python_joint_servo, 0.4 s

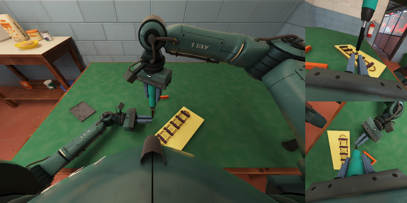R joints 95 16 -81 103 -83 99 -63, 386 -1 240, 0 0 -100, 50 87 0, 35. L joints 14 31 -37 96 -58 56 -90, 384 14 77, 0 -100 -3, -100 0 0, 9. Torso joints 352. Base. Head 0 48. Camera 108 0 518, 67 0 -74, 0 -100 0
right.servo_j([1.666, 0.282, -1.415, 1.790, -1.444, 1.732, -1.094])
right.gripper.move(0.035)
left.servo_j([0.241, 0.548, -0.641, 1.673, -1.008, 0.976, -1.579])
left.gripper.move(0.009)
torso.move(0.352)
base.move(0.000, 0.000, 0.000)
head.move(-0.001, 0.836)

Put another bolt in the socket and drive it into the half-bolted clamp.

right.servo_j([1.642, 0.504, -1.423, 1.872, -1.460, 1.721, -1.238])
right.gripper.move(0.001)
left.servo_j([0.253, 0.583, -0.679, 1.716, -1.067, 0.957, -1.541])
torso.move(0.350)
head.move(-0.004, 0.835)
